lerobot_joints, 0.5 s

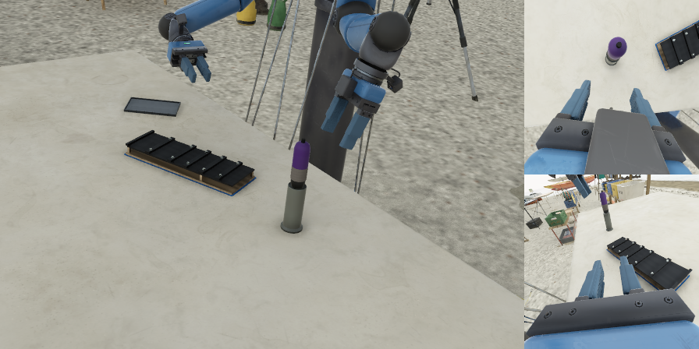R joints 1 -13 86 77 -76 76, 363 -8 164, 17 94 -29, 98 -18 0, 30. L joints 56 2 106 19 -101 -66, 358 495 212, 33 -9 -94, -27 -96 0, 70. Torso joints 816. Base. Camera 1222 1280 735, -57 -67 -48, -79 61 9
{"right_j1.pos": 0.7, "right_j2.pos": -13.1, "right_j3.pos": 85.8, "right_j4.pos": 76.7, "right_j5.pos": -76.4, "right_j6.pos": 75.6, "right_grip.pos": 31, "left_j1.pos": 55.6, "left_j2.pos": 2.0, "left_j3.pos": 106.1, "left_j4.pos": 19.4, "left_j5.pos": -100.7, "left_j6.pos": -66.3, "left_grip.pos": 75, "t1.pos": 816.0, "forward.pos": 0.0, "left.pos": 0.0, "turn_left.pos": 0.0}

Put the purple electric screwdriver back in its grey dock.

{"done": true}
